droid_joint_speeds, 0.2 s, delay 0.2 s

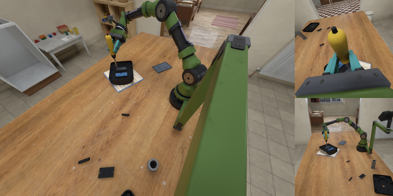R joints 25 46 13 65 7 113 27, 502 19 217, -6 85 -53, 100 7 0, 33. Camera 16 436 537, 29 -51 -81, -87 -49 0

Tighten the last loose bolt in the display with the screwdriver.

[-0.03, 0.03, 0.00, 0.02, 0.03, -0.06, 0.01, 0.75]
